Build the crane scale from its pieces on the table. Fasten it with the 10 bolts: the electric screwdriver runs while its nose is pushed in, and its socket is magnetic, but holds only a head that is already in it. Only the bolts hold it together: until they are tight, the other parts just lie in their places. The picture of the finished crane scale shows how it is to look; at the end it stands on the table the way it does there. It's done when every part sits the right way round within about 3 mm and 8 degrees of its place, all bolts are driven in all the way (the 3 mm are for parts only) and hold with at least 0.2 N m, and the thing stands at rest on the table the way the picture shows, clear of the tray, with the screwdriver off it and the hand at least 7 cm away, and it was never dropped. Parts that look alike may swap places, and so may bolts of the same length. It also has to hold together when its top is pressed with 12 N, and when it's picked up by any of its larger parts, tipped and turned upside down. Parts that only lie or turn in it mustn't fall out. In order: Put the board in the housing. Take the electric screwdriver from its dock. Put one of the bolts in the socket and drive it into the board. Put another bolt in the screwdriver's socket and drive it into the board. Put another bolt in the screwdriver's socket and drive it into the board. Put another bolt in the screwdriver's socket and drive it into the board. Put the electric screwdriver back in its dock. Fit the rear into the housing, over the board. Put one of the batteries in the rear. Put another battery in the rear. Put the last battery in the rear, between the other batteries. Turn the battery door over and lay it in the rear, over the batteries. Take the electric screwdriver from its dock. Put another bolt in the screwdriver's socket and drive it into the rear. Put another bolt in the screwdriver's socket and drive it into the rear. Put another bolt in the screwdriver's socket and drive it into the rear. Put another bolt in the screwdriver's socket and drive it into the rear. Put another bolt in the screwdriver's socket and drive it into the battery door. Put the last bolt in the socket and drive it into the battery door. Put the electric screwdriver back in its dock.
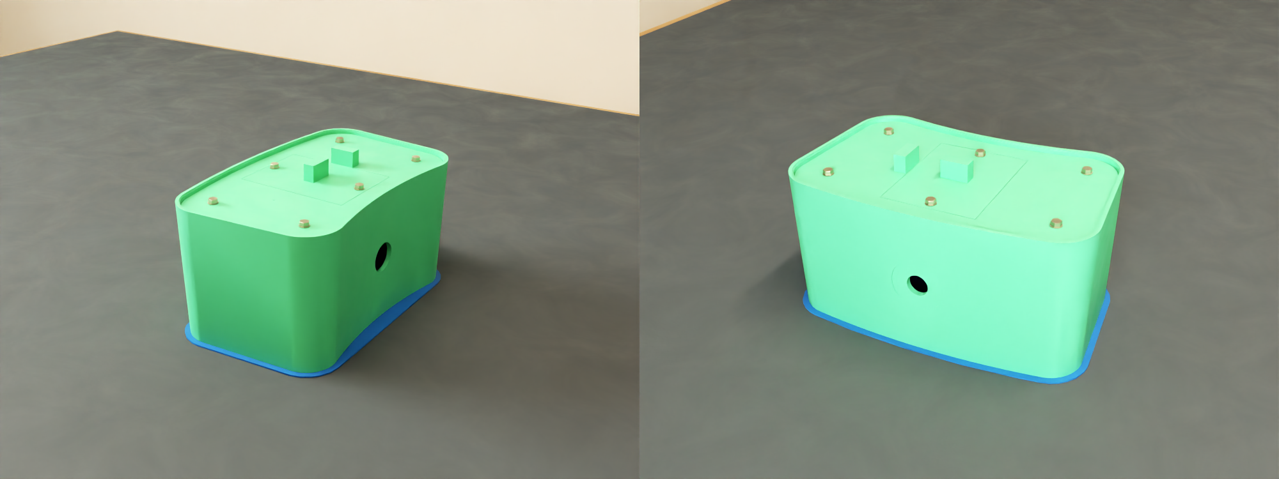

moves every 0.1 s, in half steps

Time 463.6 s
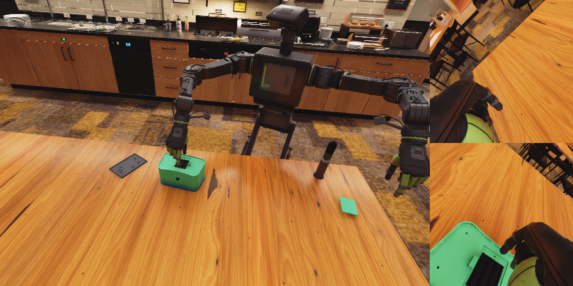C536 R472647433501600506475506403037t515511624i515582625m506544574r490540566l478539559e479593530 L645616371500600500525500597038t515490625i515416626m506457575r490460566l478461559e690575460

Lt500518500i505481500m499470545
Lt500519498i506482498m499448542
Li506489498m500445525
Lm503464506
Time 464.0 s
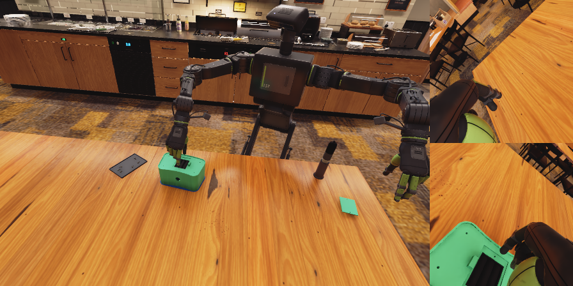C536 R472647433501600506475506403037t515511624i515582625m506544574r490540566l478539559e479593530 L645616371500600500525500597096t515511623i523395624m505404626r490460566l478461559e690575460

Lm502483500
hold
hold
hold
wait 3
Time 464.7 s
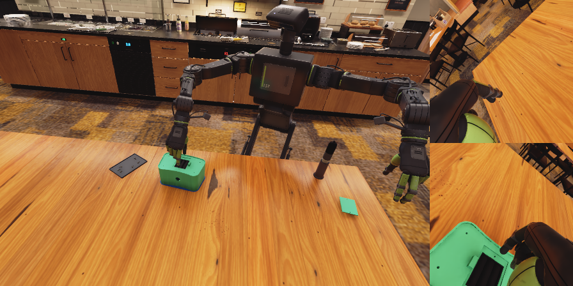C536 R472647433501600506475506403037t515511624i515582625m506544574r490540566l478539559e479593530 L645616371500600500525500597096t515512623i524395624m506394626r490460566l478461559e690575460

R497490505 L500504507500506500500t500493501i500508501m500508500
R495470509 L500524519500528500500t500489501i500512501m500512500
R484454519498500499500 L502544532500548500500t500492501i500506501m500511500
R459462541 L503556539499562502500t500495500i500504500m500504500
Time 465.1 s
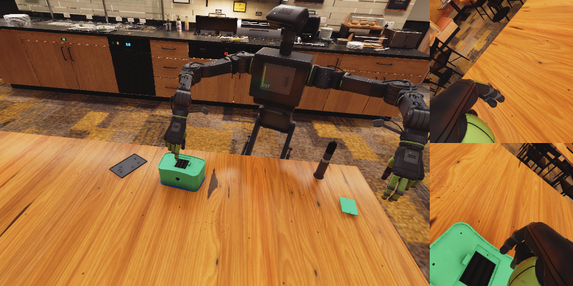C536 R470640436501600505475505403037t515511624i515582625m506544574r490540566l478539559e477591532 L645624375501600500549500587083t515502624i524404626m506405626r490460566l478461559e693578462

R438476561498500499500 L502560540499568502500i500501500
R431490569498500499500e471496562 L502562540499568502500t500490501i499505500m500503500r500499499l500500499
R430498570497500501500 L501564538499568502500t501480500i499510500m500509499r500500497l501500497e498524496
R432498571 L505566538499568502500t501478500i499511500m500511499
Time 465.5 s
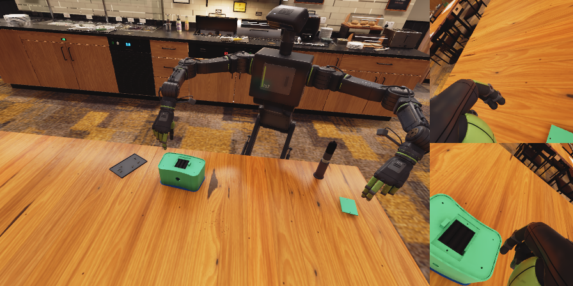C536 R457639449501600504475504403037t515511624i515582625m506544574r490540566l478539559e471590546 L646637382500600500582500557069t515493625i523410626m506408625r490460564l479461558e695585463

R433496570 L504562537499568502500t500507499i500497499m500498500r500500502l500500501
R433502570498500499500 L503566541500570500500r500500502l500500502
R432496567 L502560540500570500500
R431496569497500501500 L503562541500568500500r500500501l500500501
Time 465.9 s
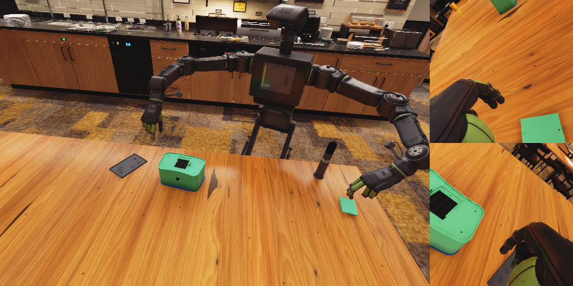C536 R440638465501600502475502403037t515511624i515582625m506544574r490540566l478539559e467590559 L647653392499600500600501501077t515499624i523407625m506407625r490460565l479461559e691591460

R435496571 L502564536499564502500e458526473
R436496569 L500564523499548502500
R440498567498500499500e497500536 L499552509500530500500
R449496556497500501500 L500528504
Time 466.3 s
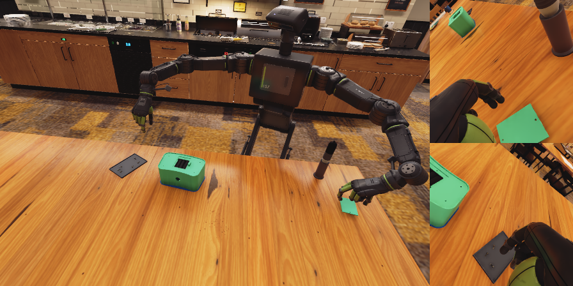C536 R427638478501600501475501403037t515511624i515582625m506544574r490540566l478539559e466591569 L647665396498600501596502471078t515499624i523407625m506407625r490460566l479461559e682597455

R461498542 L501506503
R481498524 L503498502498500499500
hold
hold
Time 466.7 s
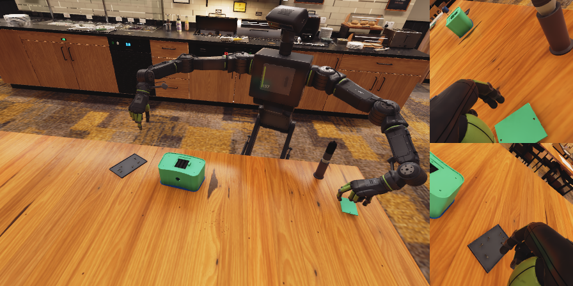C536 R422638484500600500475500403037t515511624i515582625m506544574r490540566l478539559e466591571 L647666396498600500595502470078t515499624i523407625m506407625r490460566l479461559e681597454

hold
hold
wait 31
L501500503
L502504504
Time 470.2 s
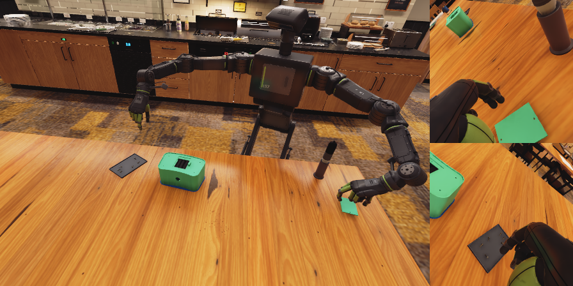C536 R422638484500600500475500403037t515511624i515582625m506544574r490540566l478539559e466591571 L647666396498600500595502470078t515499624i523407625m506407625r490460566l479461559e681597454

L503508506
L503508506500498500500
L501508505
L502508504
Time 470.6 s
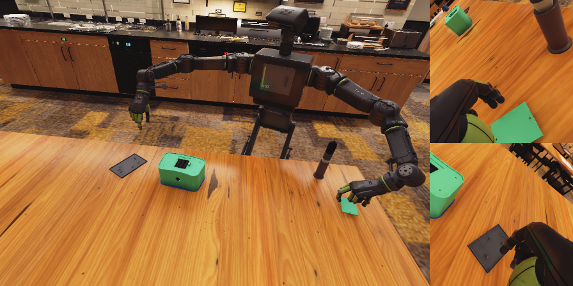C536 R422638484500600500475500403037t515511624i515582625m506544574r490540566l478539559e466591571 L647668397499600500596501470078t515499624i523407625m506407625r490460566l479461559e682598455

L501508503
L499510502
L499510502
L501510503
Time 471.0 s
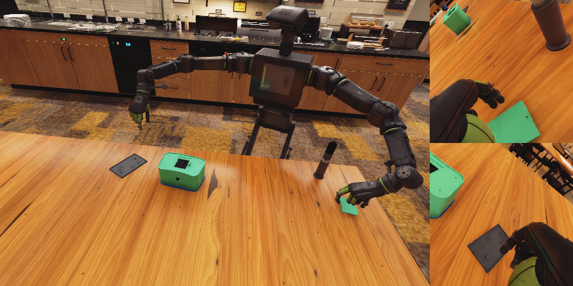C536 R422638484500600500475500403037t515511624i515582625m506544574r490540566l478539559e466591571 L647671397499600500596501470078t515499624i523407625m506407625r490460566l479461559e682599455

L501508503
L501508503
L501508503
L501506503
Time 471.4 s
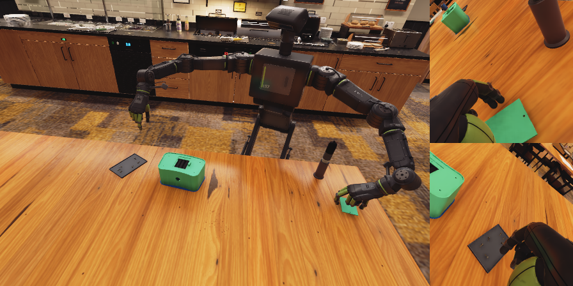C536 R422638484500600500475500403037t515511624i515582625m506544574r490540566l478539559e466591571 L647673397499600500596501470078t515499624i523407625m506407625r490460566l479461559e681601455

L501506503
L501504503
hold
L500498500
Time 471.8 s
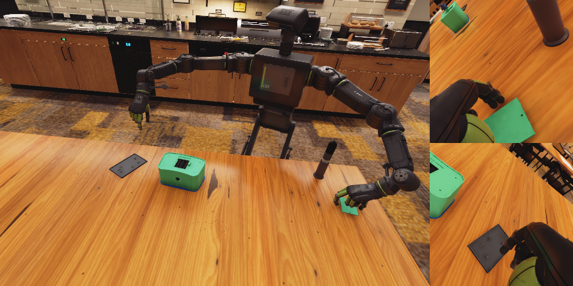C536 R422638484500600500475500403037t515511624i515582625m506544574r490540566l478539559e466591571 L647675397499600500596502471078t515499624i523407625m506407625r490460566l479461559e681601455

hold
hold
Lt500487500i500514500m500512500
hold
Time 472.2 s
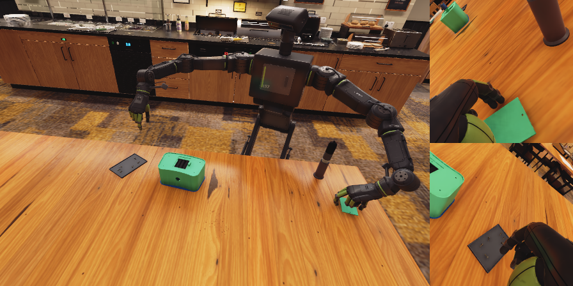C536 R422638484500600500475500403037t515511624i515582625m506544574r490540566l478539559e466591571 L647675397499600500596501470073t515497624i523410625m506409625r490460566l479461559e680601455

Lt500487500i500513500m500512500
Lt500495500i500501500m500507500
Lt500497500i500502500m500500499r500500499
Lt500494500m500500499r500500497l500500497
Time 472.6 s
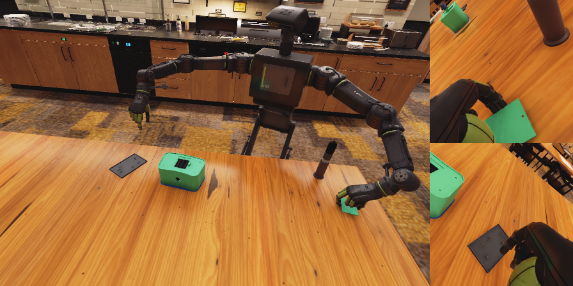C536 R422638484500600500475500403037t515511624i515582625m506544574r490540566l478539559e466591571 L647675397499600500596501470057t515490624i524418625m507418626r490460566l479461559e680601455

Lt500493500i500504500m500501499
Lm500503500r500500497
Lt501494500r500500497l501499498
Ll501499498
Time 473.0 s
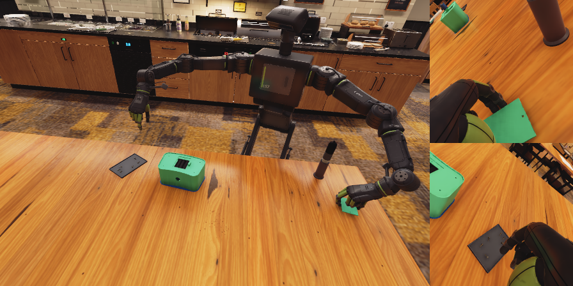C536 R422638484500600500475500403037t515511624i515582625m506544574r490540566l478539559e466591571 L647675397499600500596501470056t515489625i524418625m507418625r490460562l479461556e681601455

Lr500499498l500499498
Lr500499498l500499498
hold
Lr499499499
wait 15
Lm500502500
hold
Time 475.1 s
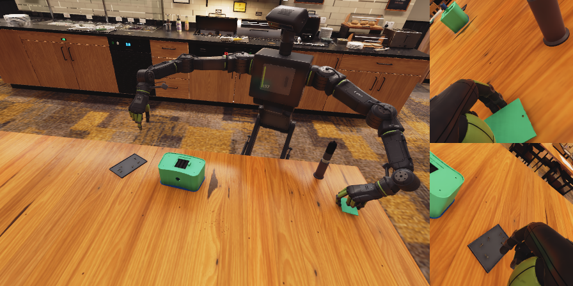C536 R422638484500600500475500403037t515511624i515582625m506544574r490540566l478539559e466591571 L647674397499600500596501470056t515489625i524418625m507418625r490459559l479459554e680601455

hold
hold
hold
hold
hold
Li499504500
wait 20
Li500504500
hold
hold
hold
hold
hold
hold
hold
hold
hold
R503498502499500497500t500505500i500494500
